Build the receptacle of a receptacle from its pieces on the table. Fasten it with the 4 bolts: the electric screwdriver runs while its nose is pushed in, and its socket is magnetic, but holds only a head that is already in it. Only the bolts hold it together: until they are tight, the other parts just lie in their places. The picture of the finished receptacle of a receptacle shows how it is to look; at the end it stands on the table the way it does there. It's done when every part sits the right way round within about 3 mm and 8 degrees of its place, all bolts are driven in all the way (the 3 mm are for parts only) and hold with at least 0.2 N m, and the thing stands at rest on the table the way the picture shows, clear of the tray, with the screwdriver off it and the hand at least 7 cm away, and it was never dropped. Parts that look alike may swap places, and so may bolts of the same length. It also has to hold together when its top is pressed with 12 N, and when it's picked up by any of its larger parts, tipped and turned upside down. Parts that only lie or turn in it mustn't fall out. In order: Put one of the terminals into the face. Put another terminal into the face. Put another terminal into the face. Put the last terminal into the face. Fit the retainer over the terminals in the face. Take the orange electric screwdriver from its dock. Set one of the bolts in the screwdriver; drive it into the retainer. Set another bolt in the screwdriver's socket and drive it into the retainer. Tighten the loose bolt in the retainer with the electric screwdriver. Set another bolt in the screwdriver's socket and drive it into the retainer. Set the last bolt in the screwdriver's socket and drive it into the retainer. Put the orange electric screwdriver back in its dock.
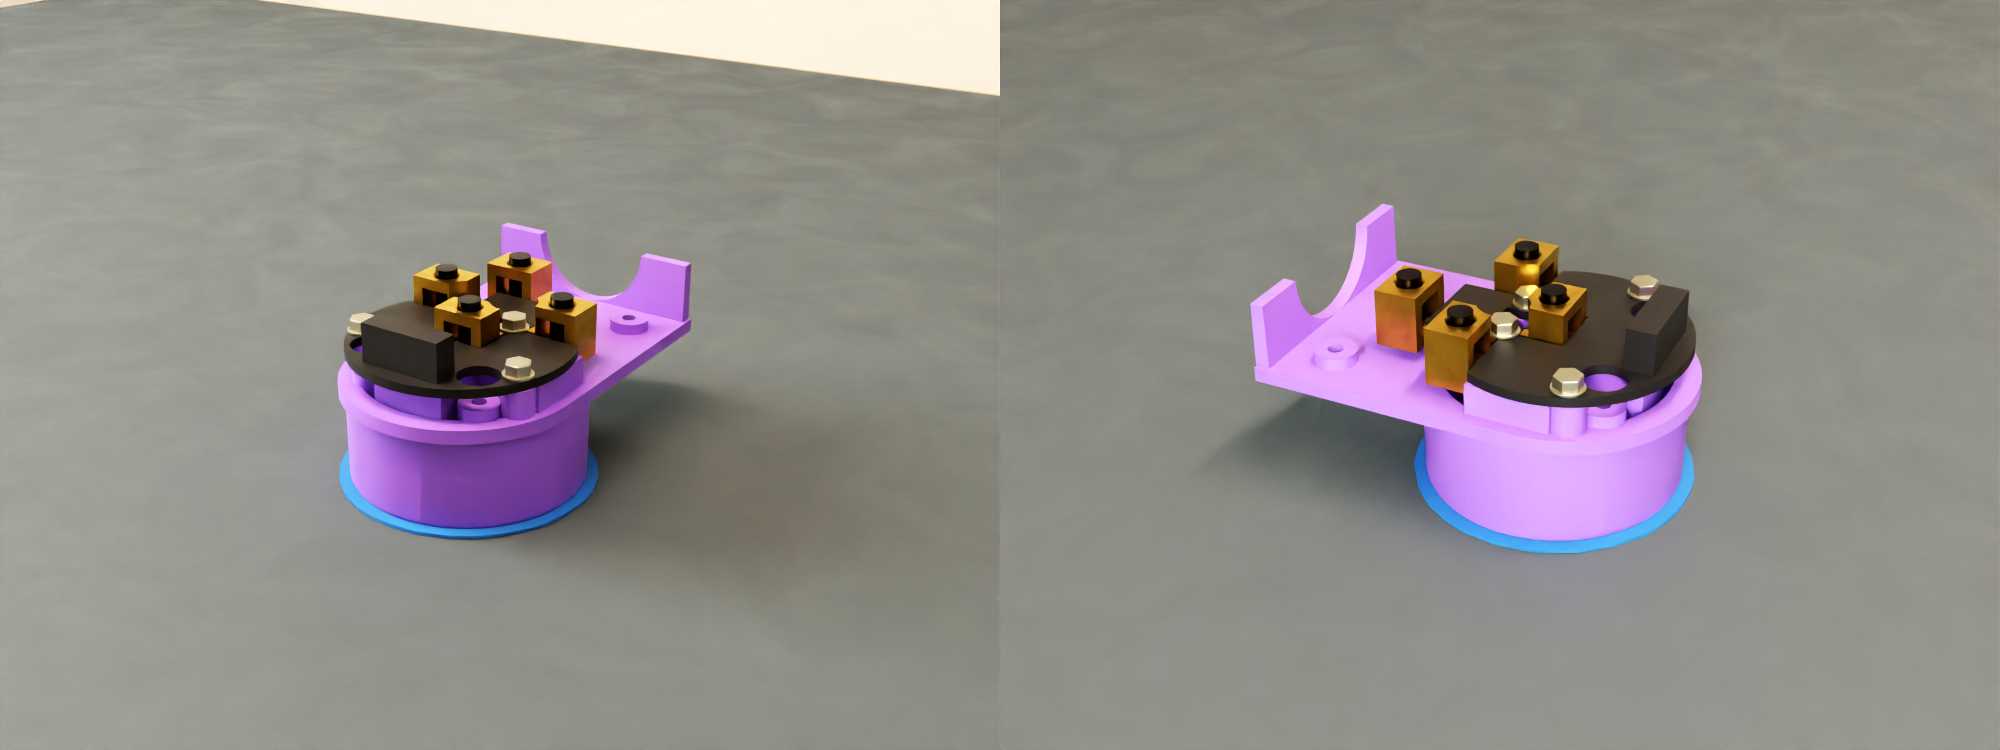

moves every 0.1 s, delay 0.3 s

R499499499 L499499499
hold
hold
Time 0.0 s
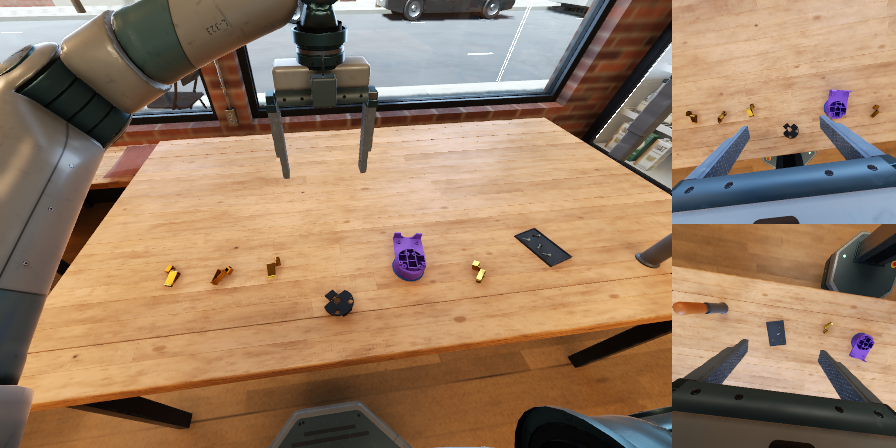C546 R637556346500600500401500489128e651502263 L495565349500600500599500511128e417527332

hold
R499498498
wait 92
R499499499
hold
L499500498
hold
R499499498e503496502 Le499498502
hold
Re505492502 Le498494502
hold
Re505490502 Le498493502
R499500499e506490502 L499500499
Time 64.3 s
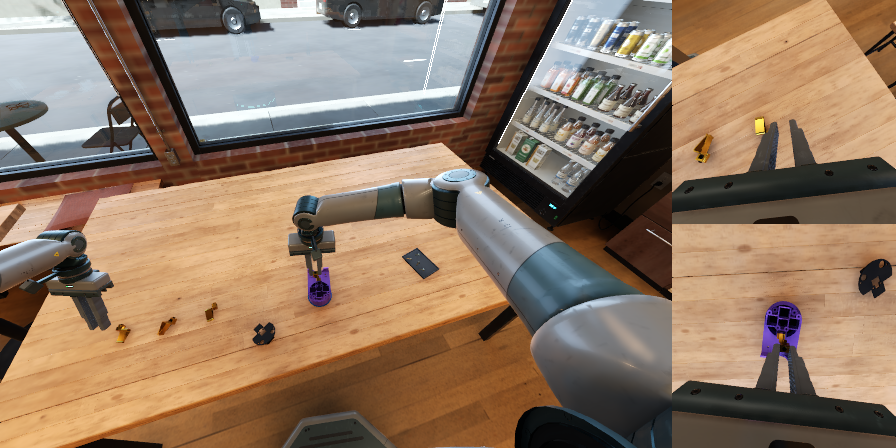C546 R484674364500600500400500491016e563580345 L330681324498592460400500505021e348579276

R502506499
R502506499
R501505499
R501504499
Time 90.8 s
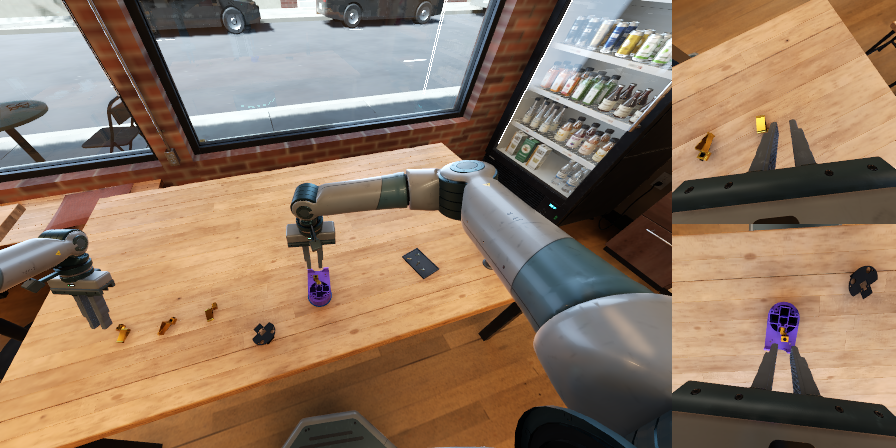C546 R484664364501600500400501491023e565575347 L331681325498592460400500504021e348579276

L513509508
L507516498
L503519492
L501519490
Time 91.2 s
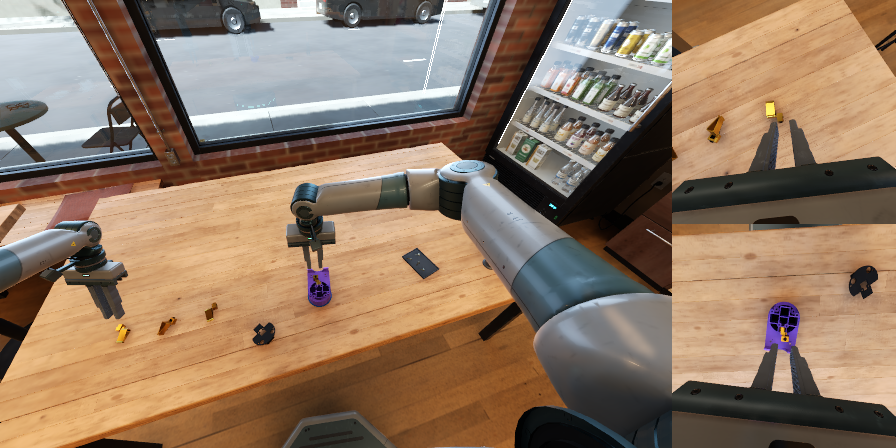C546 R484664364501600500400501491023e565575346 L337680332499592461400499501021e351580281

L501515492
L501510495
L501505497
L501502498
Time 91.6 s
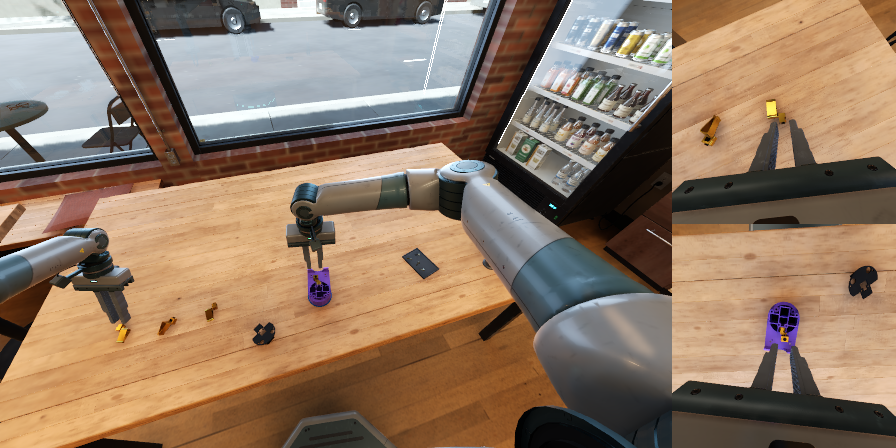C546 R484664364501600501400501491023e565575346 L338687330499592461400499501021e353583282

hold
hold
L502499499500499500479
hold
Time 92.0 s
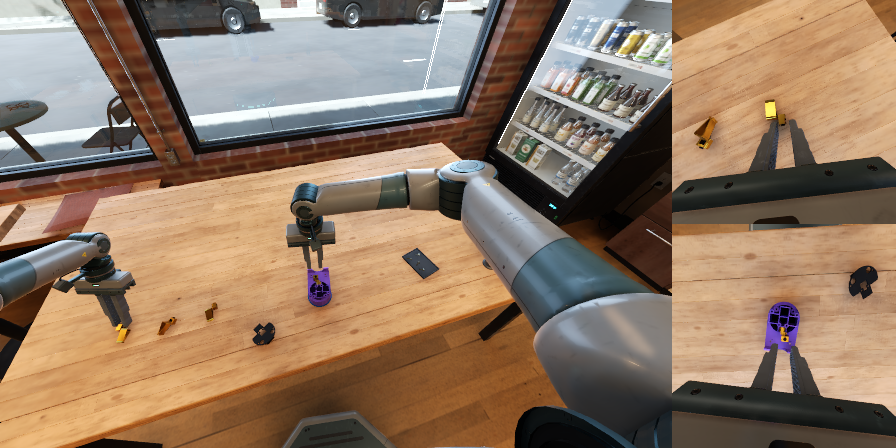C546 R484664364501600500400501491023e565575346 L338689329499592461400499501021e353585282

hold
hold
hold
hold
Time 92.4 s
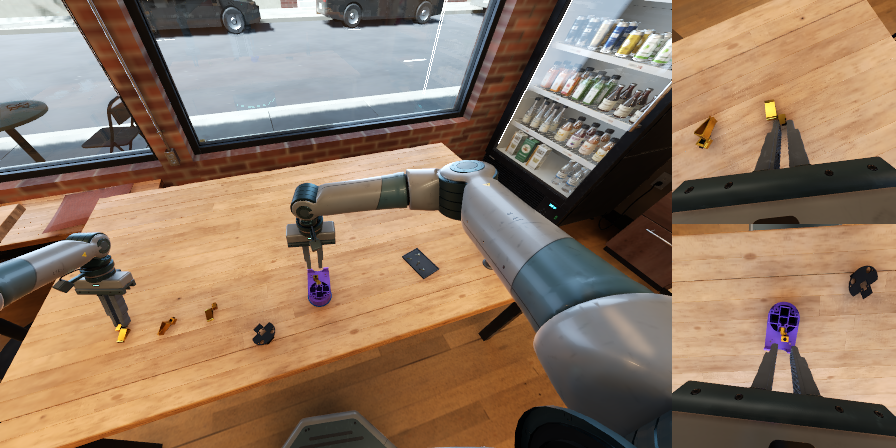C546 R484664364501600500400501491023e565575346 L338689329499592461400499501012e353585282

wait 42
R504499501 L501496499
R510499503 L501492499
R521499508e515496500 L501484499
R534499513 L501475499
R546499519 L505468499500501499500
R555499523 L512465500501503497500
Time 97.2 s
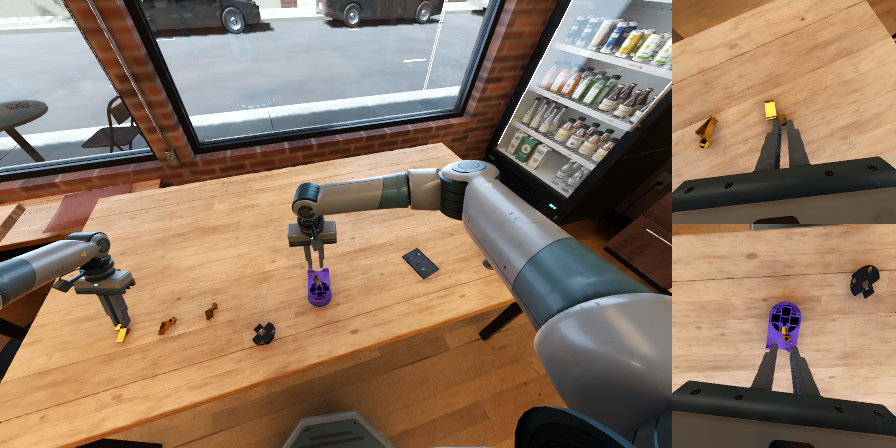C546 R486664364501600500400501491023e566575346 L338688329499592461400499500012e353585281

R557499524e542494494 L524469502502505493500
R553498523 L537476504503508489500
R542498518 L550482508504511485500
R529499512 L559487510505513482500
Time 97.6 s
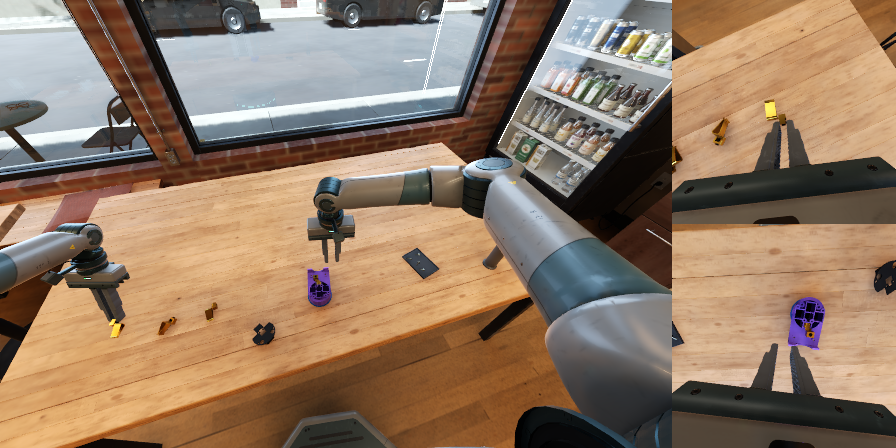C546 R500664370500600500400500491023e576573345 L340679329500592462400501502012e349580279

R517500507 L565489510506514480500
L568491510508515479500
L570490509509515479500
L571490509510515479500
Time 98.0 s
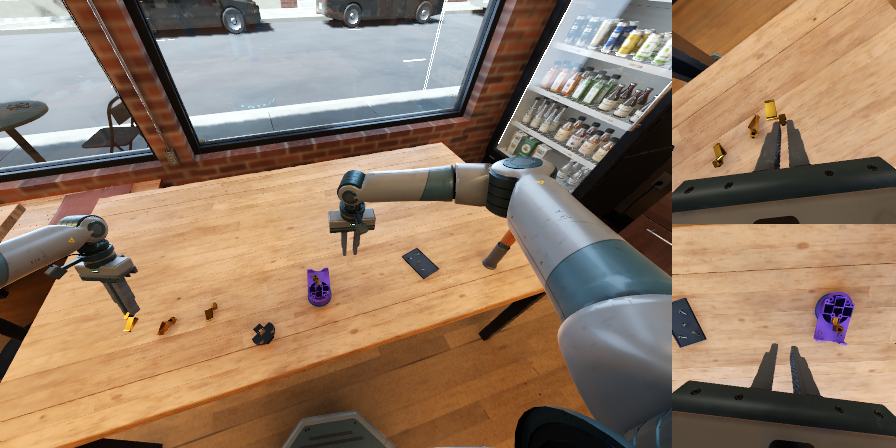C546 R513664376500600500400500491023e587571343 L355673332510593466402516515012e347577276

L571490509510515480500e503506503
L571491510511515480500
L570491512512515480500
L569492512513514481500
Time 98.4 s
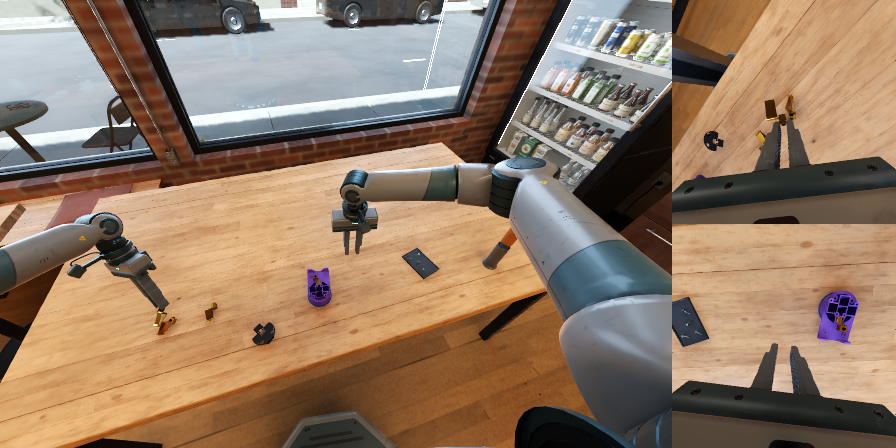C546 R514664377500600500400501491023e589571343 L378670335526592471413535534012e347579275

L569492511514514481500
L568492510515513482500
L568491511516513482500
L568491511517513483500
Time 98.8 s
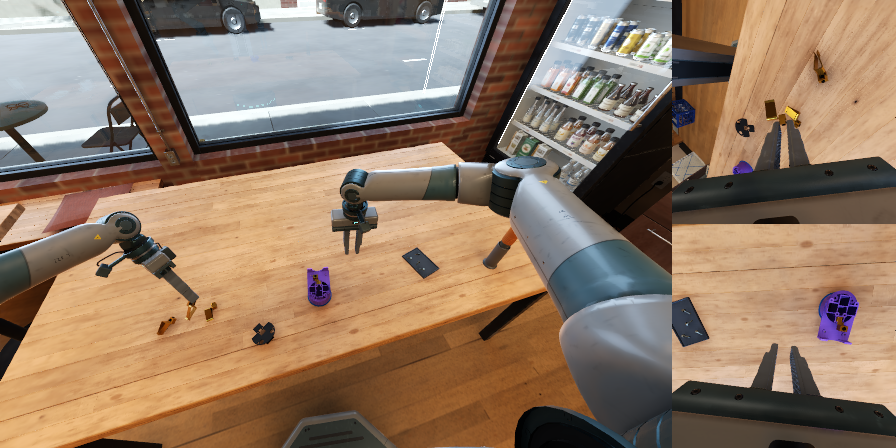C546 R514663377501600500400501491023e588571343 L400668339541588477429547553012e348581276

L568490512518513483500
L568491511518512484500e514518508
L568490511518512484500
L568490510519511485500
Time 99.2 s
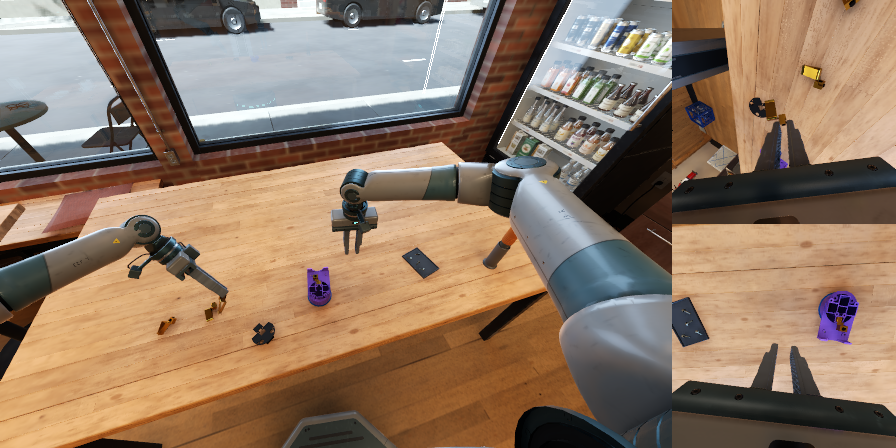C546 R514663377501600500400501491023e588571343 L422665342555582485448548571012e351586277

L568491510520511485500
L568492510521510485500
L569492511521509486500
L568492510522509486500
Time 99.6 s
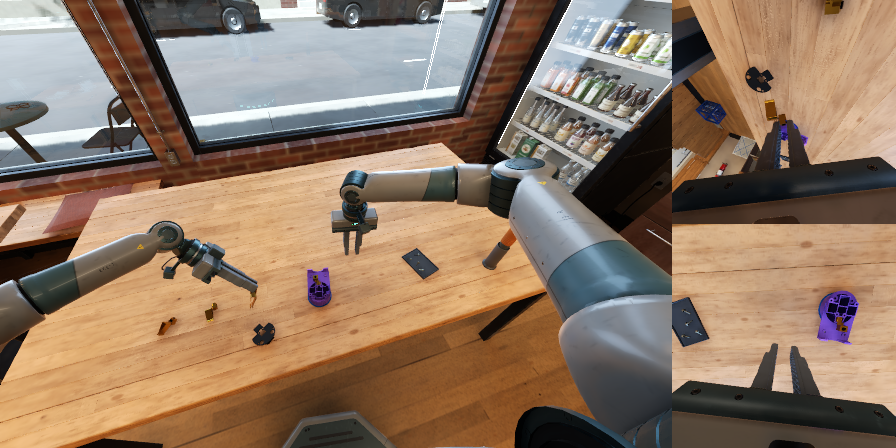C546 R514664377501600500400501491023e588572343 L444663346567573492467540586012e355593279

L567491510522508487500
L566493509522507488500
L559496509519506490500e528527510
L549502507516504492500
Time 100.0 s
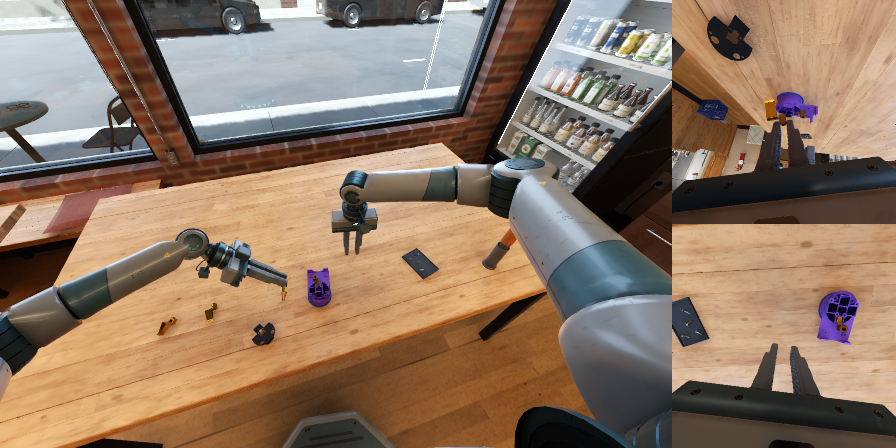C546 R514664377501600500400501491023e588572343 L466661349578563500482522596012e362602282

L534508504511503494500
L520512502
L509513500
L504510499
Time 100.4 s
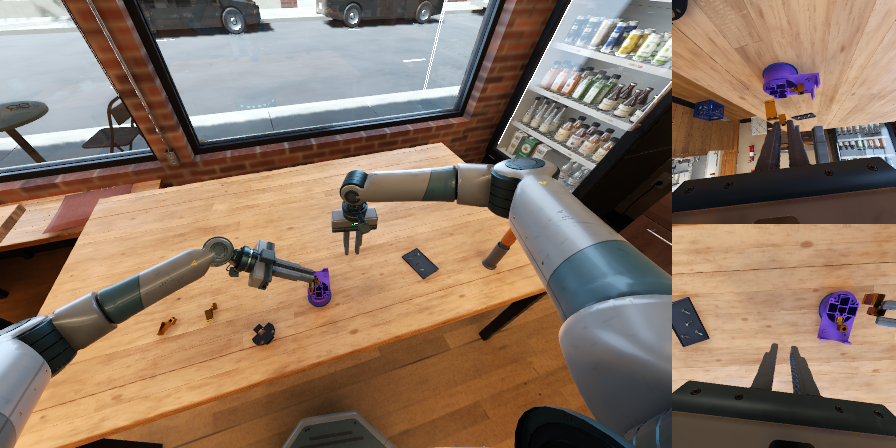C546 R514664377500600500400501491023e588572343 L484660352585552507490503599012e370611284

L501506499501500500500
hold
hold
hold
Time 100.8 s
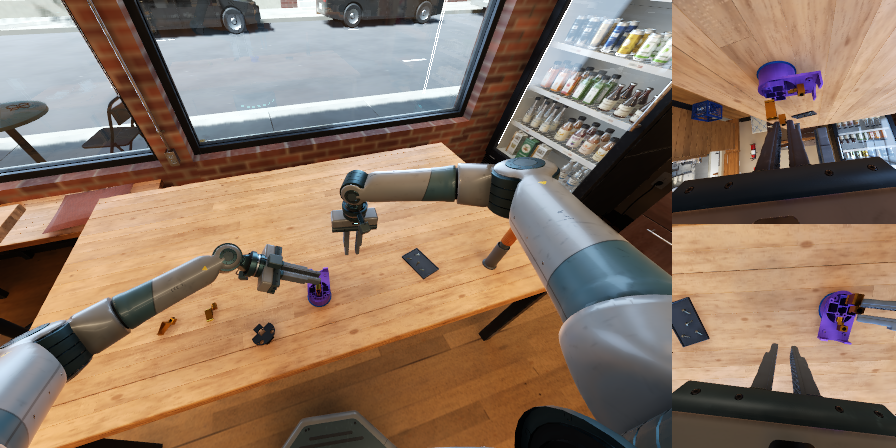C546 R514664377500600500400501491023e588571343 L488664352586550508491500600012e374615284

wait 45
L500500499500500499500
L500500499501499498500
L501502499
L501503499501499498500
L501503500501500499500
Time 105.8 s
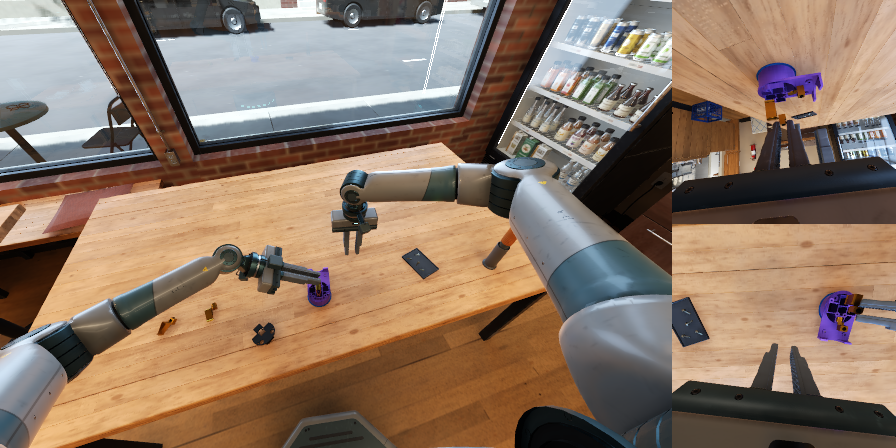C546 R514664377500600500400501491023e588571343 L488665352586550508491499600012e374616284

L501503500
L501502499
L501502499
L500502499
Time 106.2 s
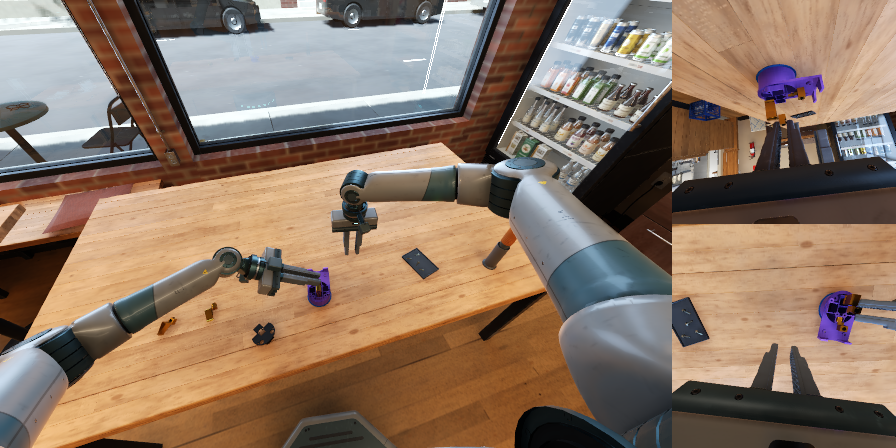C546 R514664377500600500400501491023e588571343 L488666352587548509490499600012e375617282

L500502499
L500503499
L501503499
L501504499
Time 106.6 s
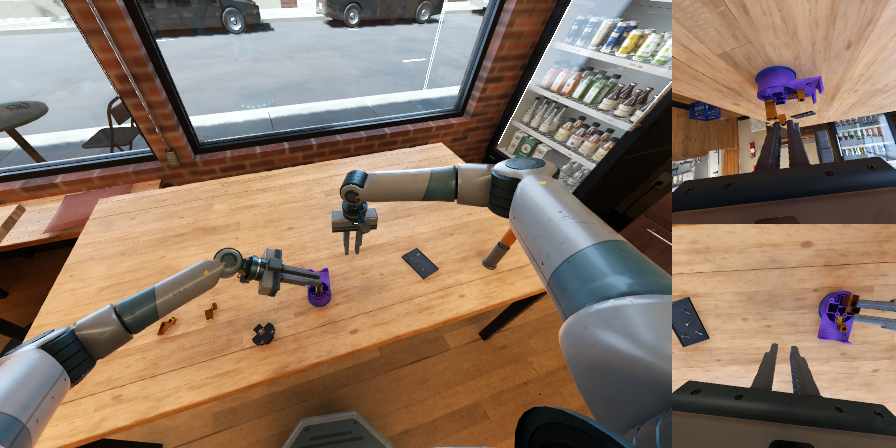C546 R514664377500600500400501491023e588571343 L488667353587548509491498600012e375618282

L501505499
L501505499
L500506498
L500506498
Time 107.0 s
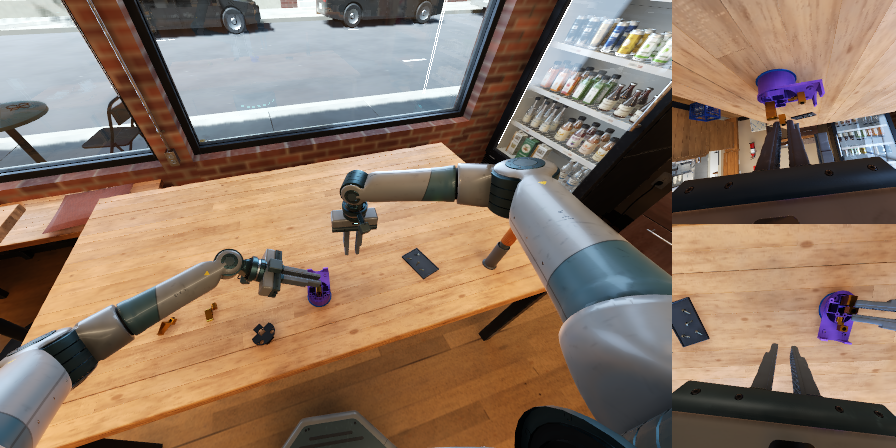C546 R514664377500600500400501491023e588572343 L488668352587548509491498600012e376619282

L500507498
L501507498
L500507498
L500507498
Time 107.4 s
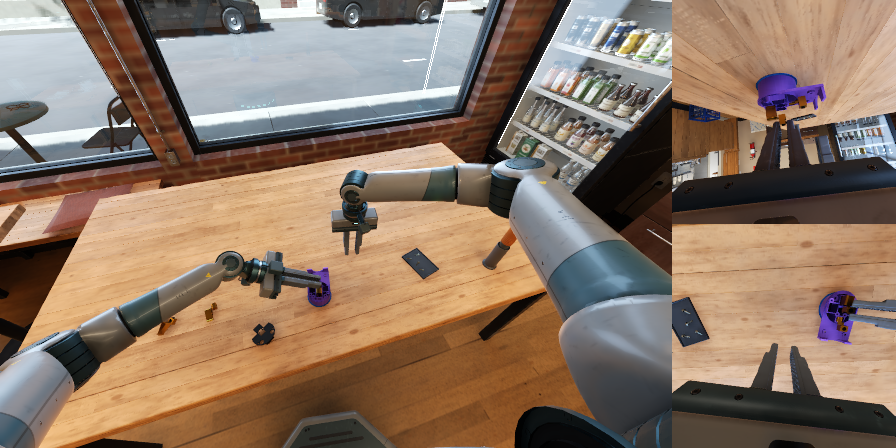C546 R514664377500600500400501491023e588571343 L488671352587548509491498600012e377620281

L500507498
L500498499
hold
hold
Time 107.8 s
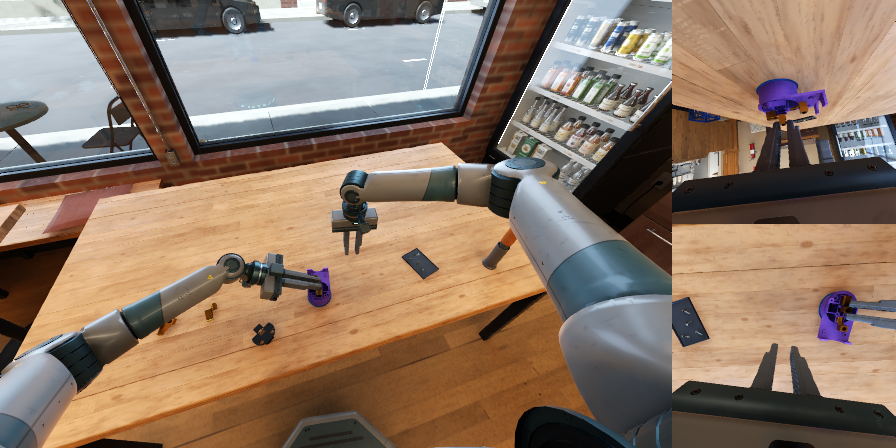C546 R514664377500600500400501491023e588571343 L488673352587548509490498600012e378621281

hold
hold
hold
hold
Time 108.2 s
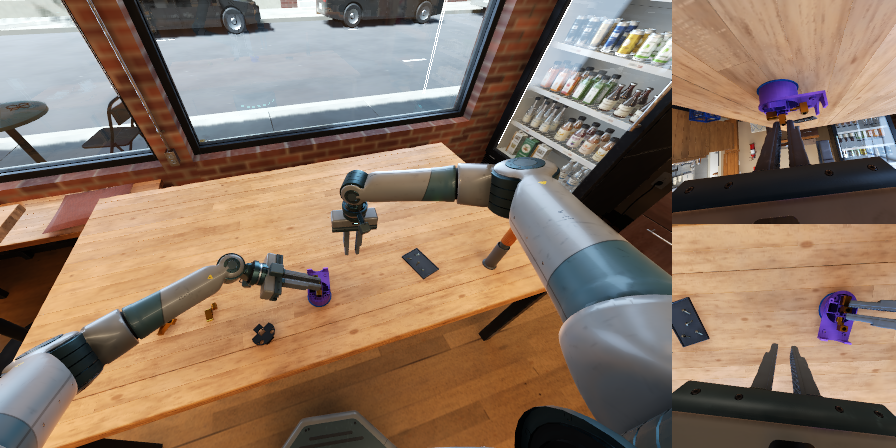C546 R514664377500600500400501491023e588571343 L488673352587548509491498600012e378621281

hold
L501499498
L501500498
L501502498
L500504498
L500506498
L500505498
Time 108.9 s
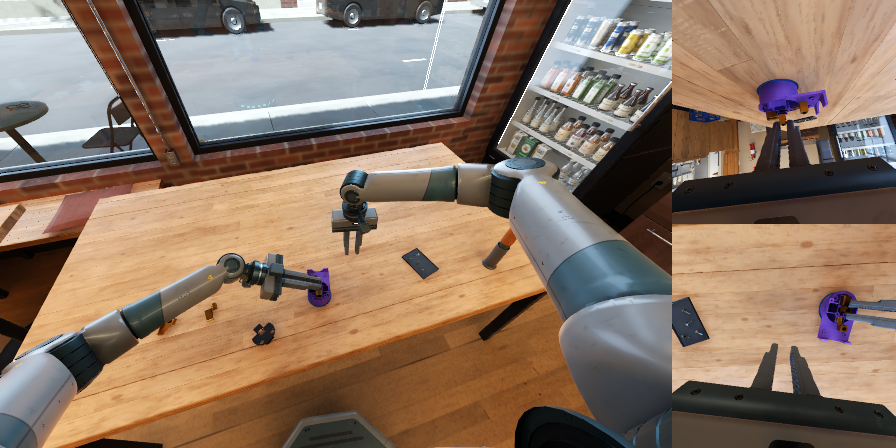C546 R514664377500600500400501491023e588571343 L488673352587548509491498600012e377621281

L500504498
L501503499
L501503499
L501502499
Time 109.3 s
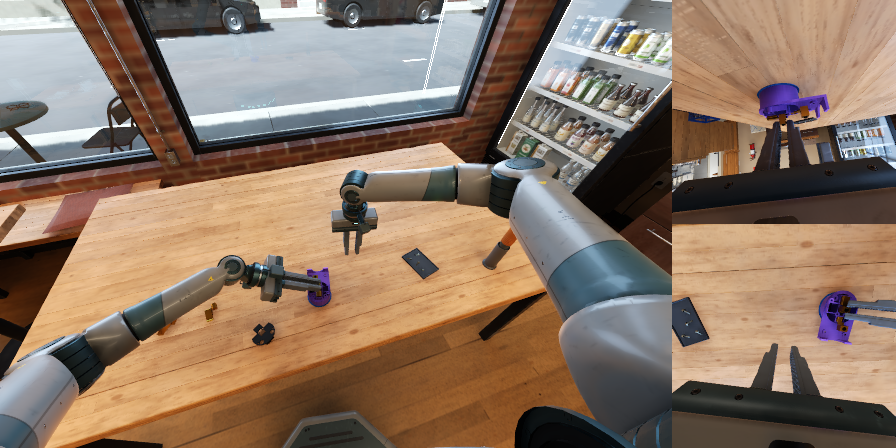C546 R514664377500600500400501491023e588571343 L488675352587548509490498600012e378622280

L501502498
L501502498
hold
L500499499500500500500
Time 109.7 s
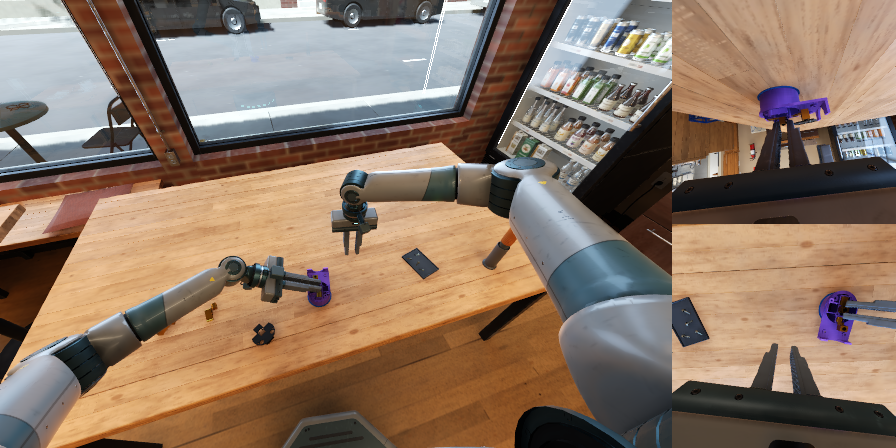C546 R514664377500600500400501491023e588571343 L488676352587548509491498600012e379622280

hold
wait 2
L501499499
hold
hold
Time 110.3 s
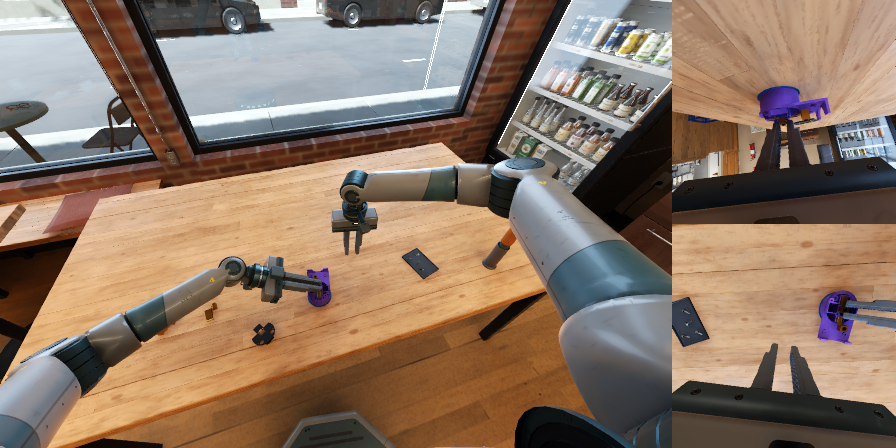C546 R514664377500600500400501491023e588572343 L488676352587548509490498600012e379623280

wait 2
L500500498
hold
L499500498
hold
L500501499
hold
L502501499
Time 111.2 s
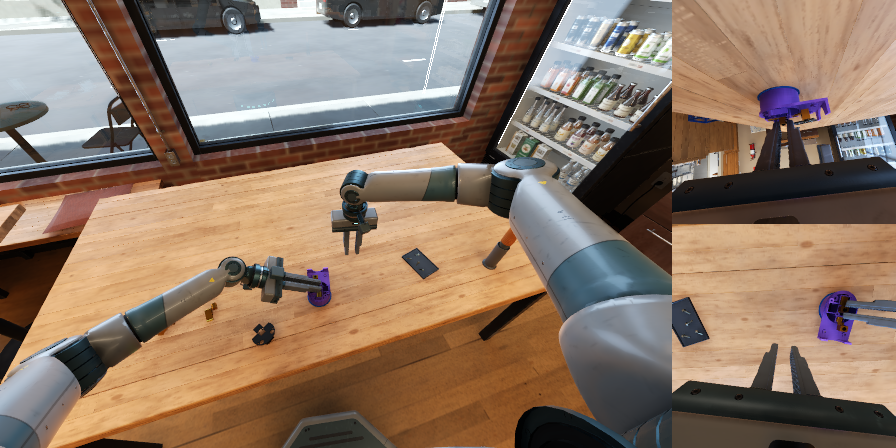C546 R514664377500600500400500491023e588571343 L488676352587548510490498600012e379623280

L502501499499500501500
L503501499
hold
L502500499
L501500499
hold
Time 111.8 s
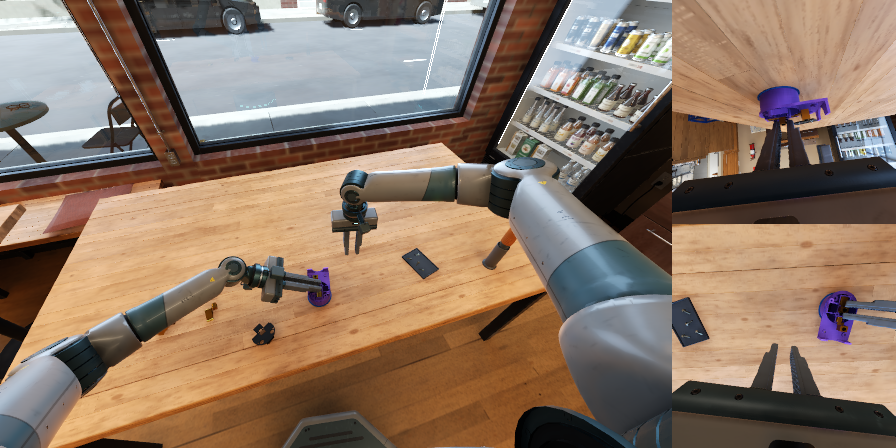C546 R514664377500600500400501491023e588572343 L488676352587548509490498600012e379622281

L500501498
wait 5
Le507508497
hold
L501500499500500500515
L500500499500500500507
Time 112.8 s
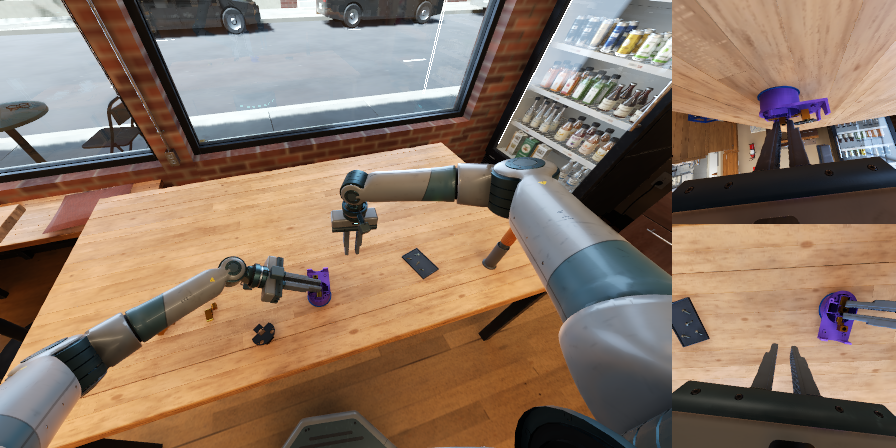C546 R514664377500600500400500491023e588572343 L488676352587548509490498600012e379623280

L500499499
L500497500
L500495499
L501490499
